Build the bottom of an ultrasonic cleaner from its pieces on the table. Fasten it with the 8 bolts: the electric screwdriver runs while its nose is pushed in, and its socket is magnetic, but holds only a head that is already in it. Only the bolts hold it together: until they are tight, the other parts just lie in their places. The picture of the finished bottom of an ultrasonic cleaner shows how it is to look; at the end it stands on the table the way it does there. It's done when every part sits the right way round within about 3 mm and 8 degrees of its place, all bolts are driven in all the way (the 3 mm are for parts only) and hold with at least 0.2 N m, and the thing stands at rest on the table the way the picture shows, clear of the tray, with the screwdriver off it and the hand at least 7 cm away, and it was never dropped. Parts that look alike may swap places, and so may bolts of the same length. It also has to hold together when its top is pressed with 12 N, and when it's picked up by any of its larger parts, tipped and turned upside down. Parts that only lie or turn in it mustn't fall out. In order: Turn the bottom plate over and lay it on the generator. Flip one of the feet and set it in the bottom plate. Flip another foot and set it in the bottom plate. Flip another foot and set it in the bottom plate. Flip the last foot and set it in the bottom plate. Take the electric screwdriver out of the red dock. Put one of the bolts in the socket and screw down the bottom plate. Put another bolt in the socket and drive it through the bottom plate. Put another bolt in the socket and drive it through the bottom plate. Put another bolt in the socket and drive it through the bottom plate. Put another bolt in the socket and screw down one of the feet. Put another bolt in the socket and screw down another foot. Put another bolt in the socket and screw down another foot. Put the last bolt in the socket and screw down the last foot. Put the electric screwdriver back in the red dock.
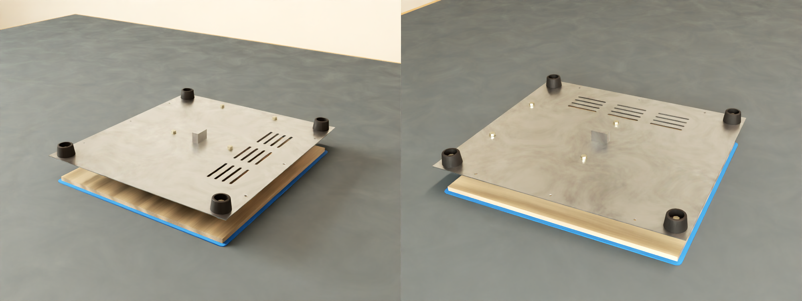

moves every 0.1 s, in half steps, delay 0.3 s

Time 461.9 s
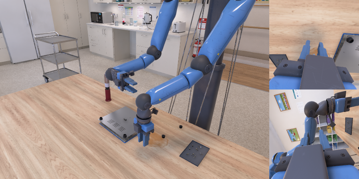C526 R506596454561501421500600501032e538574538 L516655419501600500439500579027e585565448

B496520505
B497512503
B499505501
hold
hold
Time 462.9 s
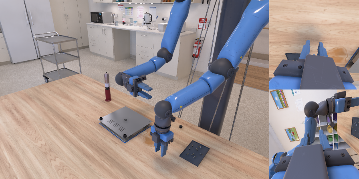C526 R520596442563500422500600501032e548574528 L531655407501600500437501578027e597565439

hold
hold
hold
hold
hold
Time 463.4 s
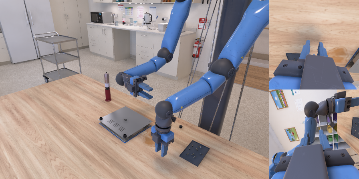C526 R520596441563500422500600501032e548574528 L531655407501600500437500578027e597565439

hold
R503502503501500502500
R508510506507500502500
R516520510515500506504
R528536516524502511500
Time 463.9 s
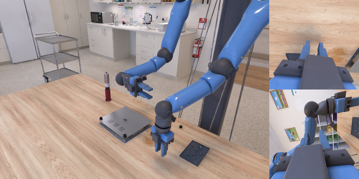C526 R520596441563501422500600501032e548574528 L531655407501600500437500578027e597565439

R543552524533502515500
R559562532544502519500
R567568538550504524500
R564574543553506524500
R560580544553508524500
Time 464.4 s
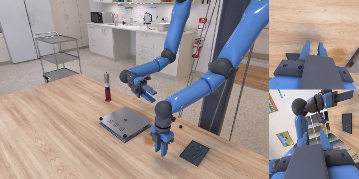C526 R526604445561520423492598519036e556576533 L531655407501600500437500578027e597565439

R561580546552510525500
R561576546550510526500
R558570543549510525500
R558568543547512526500
R560572544548514528500
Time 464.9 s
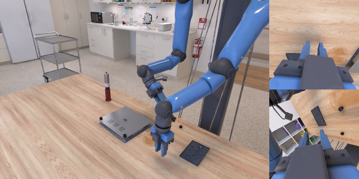C526 R544625457546567442475573564036e574578546 L531655407501600500437500578027e597565439

R558572543548514530500
R555566542544514531500
R549560540537512526500
R541558534529510520500
R529552523521508514500
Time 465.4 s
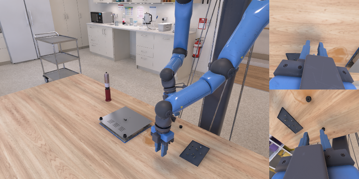C526 R560645469519595476471529591036e577577557 L531655407501600500437500578027e597565439

R517542512511504507500
R508530504504502502500
R504518502
R500508500500500500500
hold
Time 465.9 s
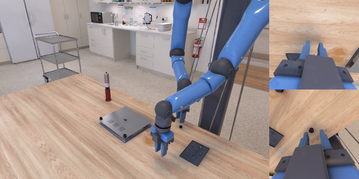C526 R569660476500600499476501597036e572577553 L531655407501600500437500578027e597565439

R500500500
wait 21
R500500497500500500494
R505502488
R510504481
R508506488500500500504
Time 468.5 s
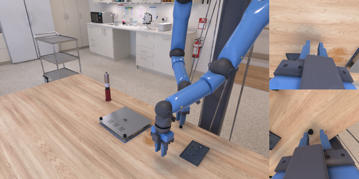C526 R570663477500600500476500597036e572578552 L531655407501600500437500578027e597565439

R502508496
R500512500
R500516500
R500516500
R500512500
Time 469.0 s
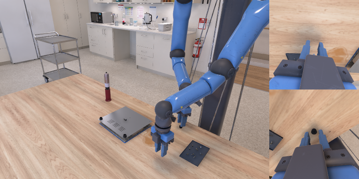C526 R571665474500600500476500597030e572578549 L531655407501600500437500578027e597565439

R500508497
R502506499
R500504500
R498502501
hold
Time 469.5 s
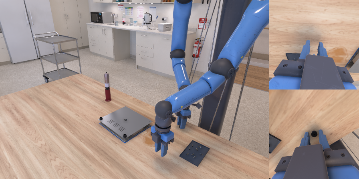C526 R571668473500600500476500597030e572578547 L531655407501600500437500578027e597565439

R500500500
R500500500500500500470
hold
hold
hold
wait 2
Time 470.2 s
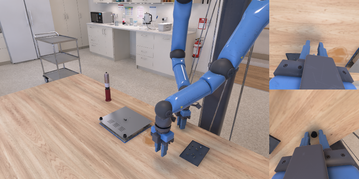C526 R571669474500600500476500597030e572578547 L531655407501600500437500578027e597565439

hold
R502496499
R502490499
R500482500
R500474500
R501464502
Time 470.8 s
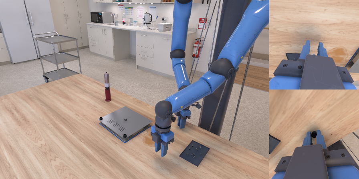C526 R571669474500600500476500597018e572578547 L531655407501600500437500578027e597565439

R503462503
R501478502
R500494500
hold
hold
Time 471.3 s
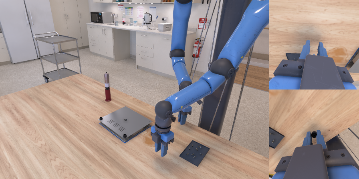C526 R571661474500600499476500597018e572578550 L531655407501600500437500578027e597565439

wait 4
R500498500
R499492498
R496484498499498498500
R493476495492496494500 L503496503503500503500
R490472490483494488500 L504492507507500505537
R480468482472490479500 L508490516516500513500
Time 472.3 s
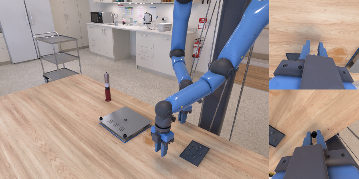C526 R571659474500600500476500597018e572578550 L531655407501600500437500578027e597565439

R476466473462488472500 L513486528525500521500
R471468464451486468500 L522482539536500528500
R466470461444484466500 L525476544542500533500
R461470459441484466500 L529474551549500538500
R460470460438484468500 L531472557555500542500
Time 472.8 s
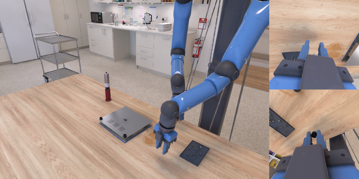C526 R567652469517597480471524593018e575577557 L533653411491599511438485577038e605569440

R460468463436486469500 L528470557554500544500
R461464468436490469500 L527468555553500542500
R459462469438492471500 L527468552553500542500
R459462472437492474500 L529470551551500541500
R461468478445494477500 L530470553553500539500
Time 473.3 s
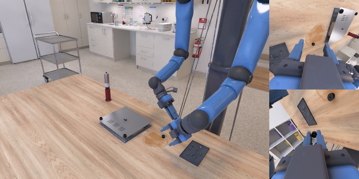C526 R557643459550561439476578559018e578578550 L540645425458574552454433558064e622575444

R466474484456496481500 L530470553550500539500
R478484489471498487500 L520474546542500533500
R488492495484500493500 L509480539530500524500
R496496498492500496500 L500484531518500516500
L495490525511500507500
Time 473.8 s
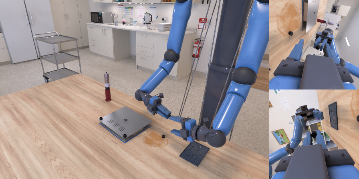C526 R546634452563509423497600508018e558576533 L548637440439521576487402517064e626576443

L491494518505500503500
L493498511
R500500500
hold
hold
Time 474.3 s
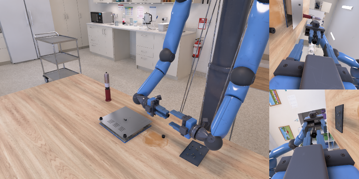C526 R544633451563500423500600500018e552575529 L548633448437499577500400500064e622574441

hold
hold
hold
hold
hold
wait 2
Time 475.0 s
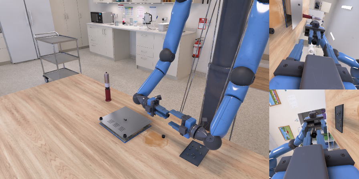C526 R544633451563500423500600501018e552575529 L547633448437500578500400500064e622575441

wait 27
L500500500500500500464
L498498504
L497496505
L494498508
L490500510
L492498509
L494498508
L495498507
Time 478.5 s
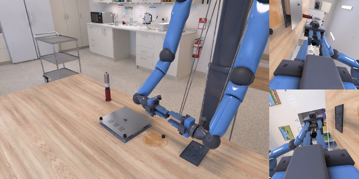C526 R544633451563500423500600501018e552575529 L546633450437500578500400500028e622575442

L497500505
hold
L500500503
L500500503500500500472
hold
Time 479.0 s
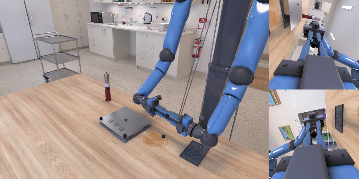C526 R544633451563500423500600501018e552575529 L545633451437500577500400500028e622575443

hold
hold
hold
hold
hold
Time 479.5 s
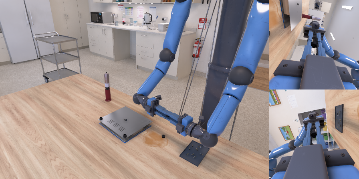C526 R544633451563500423500600501018e552575529 L545633452437500577500400500018e622575443

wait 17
R500500500500500500514
hold
hold
hold
hold
hold
hold
R500500503
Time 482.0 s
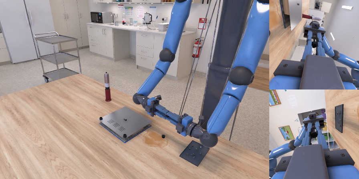C526 R544633451563500423500600501031e552575529 L545633452437500577500400500017e622575443

R498500507 L502500499
R493500511 L502500496
R487500516 L503498495
R482500522 L508498491
R482500525501500502500 L511500488
R491502518507500505500
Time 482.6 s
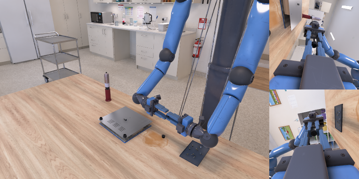C526 R543633453563500423500600501032e551575529 L545633451437500577500400500017e622575443

R499502511514502507500
R501502514524506511500
R502502522533508515500 L501500502499500498500
R503502526539510520500 L498502504495500497500
R503500529545510523500 L495504507493500495500
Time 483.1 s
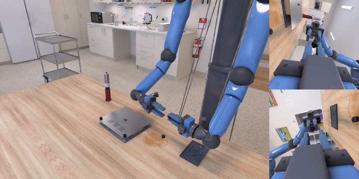C526 R540634458562509422496600509032e554576533 L546633449437500577500400500017e623575442

R502502534549512525500 L489510512486500489500
R500506538551516528500 L482516520478500482500
R498504548552518529500 L474522532467500473500
R497500559554520531500 L467526542455500464500
R500494570551520531500 L464528545449500459500
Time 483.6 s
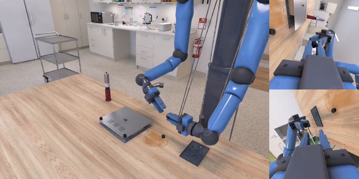C526 R541635467547553430479584550032e576578546 L545635451438511577493401509017e625576446

R502488578545520530500 L463530540449500459500
R503484588541518528500 L464530535450500461500
R504482593537516526500 L465528533450500461500
R505480597536516525500 L465524533450498461500
R506478599536516525500 L467520535449498459500
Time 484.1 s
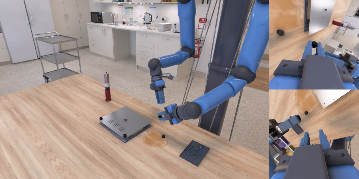C526 R541633488512592462474540588032e594573562 L534644463454567558458426552017e632578456

R506480586533514522500 L469520535451500460500
R505484569527512517500 L473522533454500463500
R502490550520508512500 L476526527461500468500
R501494533512504508500 L479530522468500474500
R501498517507502505500 L489528514478500482500
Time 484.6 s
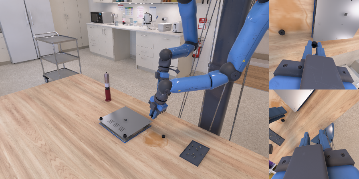C526 R541627510488599489481509598032e602567575 L526650472482596523440471574017e617575458

L495522507488500492500
L498516501495500497500
L502510499
L502506499
hold
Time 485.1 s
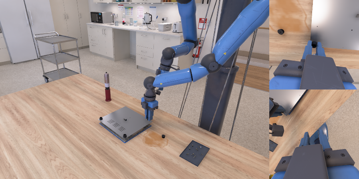C526 R541626517482598497484500599032e602564581 L522657476501600500437500578017e594566466

hold
hold
hold
hold
hold
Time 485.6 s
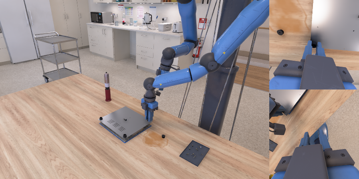C526 R542626517482598497484500599032e602564581 L522658476500600500437500578017e594565466

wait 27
L504502505
L514506517
L516508520
L512508511
L505510503
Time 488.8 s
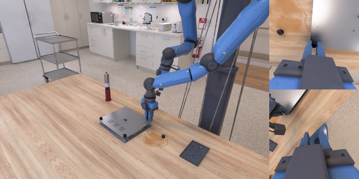C526 R542626517482598497484500599032e602564581 L523658477501600500437500578017e594566466

L503510500
L499506498
L499504498
L502502499
L503502500
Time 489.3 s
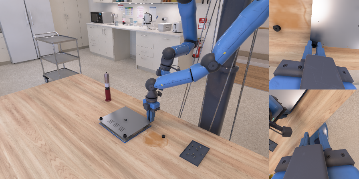C526 R542626517482598497484500599032e602564581 L525661479500600500437500578017e595566467

L501502502500500500515
L501502502500500500510
hold
hold
hold
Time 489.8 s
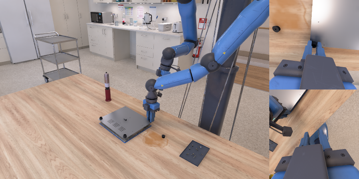C526 R542626517482598497484500599032e602564581 L525662479500600500437500578017e595566467

L500496500
L500492500
L500486500
L500478500
L499470498
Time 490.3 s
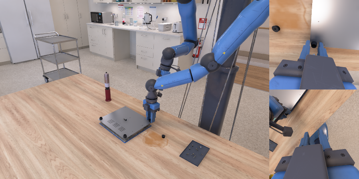C526 R542626517482598497484500599032e602564581 L525662479500600500437500578027e595566467

L500470497
L502484499
hold
hold
hold
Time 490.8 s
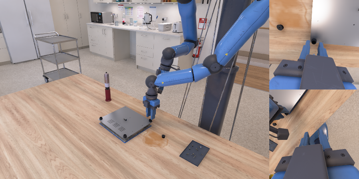C526 R542626517482598497484500599032e602564581 L525655479500600500437500578027e599568466

hold
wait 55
L500506500
L498516501
L498520501
L501520502
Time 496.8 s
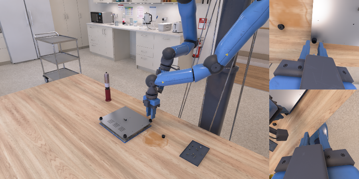C526 R542626517482598497484500599032e602564581 L525656479500600500437500578027e599568467

L500516500
L500512500
L500510500
L500506500
L500504500
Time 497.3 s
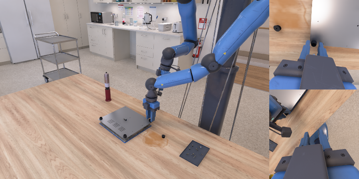C526 R542626517482598497484500599032e602564581 L525661479500600500437500578027e596566467

L500502500500500500473
hold
hold
hold
hold
hold
